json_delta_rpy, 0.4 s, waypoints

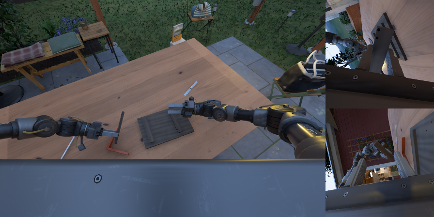R 459 -43 141, -1 100 0, 0 0 -100, 60. L 326 243 120, -1 -90 -44, 55 37 -75, 29. Base. Head 0 60. Camera 117 0 744, 50 0 -87, 0 -100 0

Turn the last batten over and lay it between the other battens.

{"right": {"position": {"x": 0.0, "y": -0.1, "z": -0.1}}, "left": {"position": {"x": 42.8, "y": -149.3, "z": 13.6}, "rotation": {"roll": -16.1, "pitch": 20.9, "yaw": 3.8}, "grip": 0.15}, "head": {"pan": 0.1, "tilt": -0.1}}
